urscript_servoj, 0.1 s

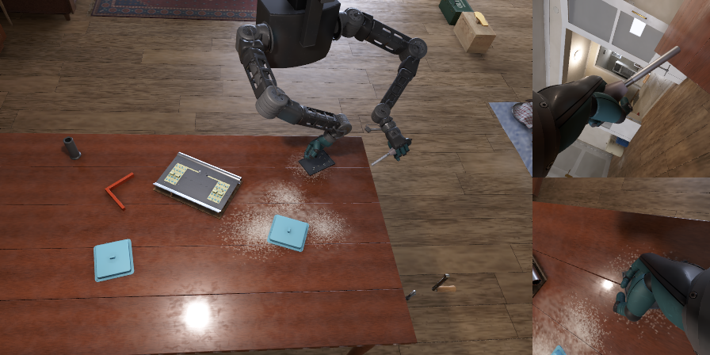R joints 82 9 -113 88 81 -97 -64, 444 -105 57, 47 -71 -52, -69 6 -72, 3, tips 18 34 107, 18 60 108, 6 43 74, -10 40 66. L joints 67 58 -98 110 -14 -60 75, 617 278 118, 57 37 -73, -82 30 -49, 0, tips 36 -63 103, 20 -35 71, 6 -33 70, -9 -30 65. Torso joints 399. Base. Camera 1368 -804 1419, -52 29 -80, 38 92 8
servoj([1.4348, 0.1616, -1.9789, 1.5383, 1.4065, -1.7012, -1.1111]) # right
rq_move(247) # right
set_thumb([0.018, 0.034, 0.107]) # right
set_index([0.018, 0.060, 0.108]) # right
set_middle([0.006, 0.043, 0.074]) # right
set_ring([-0.010, 0.040, 0.066]) # right
servoj([1.1676, 1.0141, -1.7051, 1.9227, -0.2488, -1.0453, 1.3046]) # left
rq_move(255) # left
set_thumb([0.036, -0.063, 0.103]) # left
set_index([0.020, -0.035, 0.071]) # left
set_middle([0.006, -0.033, 0.070]) # left
set_ring([-0.009, -0.030, 0.065]) # left
set_torso([0.399])
set_base([0.000, 0.000, 0.0000])

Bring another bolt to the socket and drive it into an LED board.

servoj([1.4278, 0.1020, -1.9887, 1.4535, 1.4785, -1.7267, -1.4792]) # right
servoj([1.1672, 1.0145, -1.7046, 1.9216, -0.2460, -1.0420, 1.3054]) # left
set_thumb([0.035, -0.064, 0.102]) # left
set_index([0.022, -0.044, 0.057]) # left
set_middle([0.005, -0.046, 0.059]) # left
set_ring([-0.011, -0.043, 0.052]) # left
set_torso([0.401])
set_base([0.000, 0.000, -0.0004])
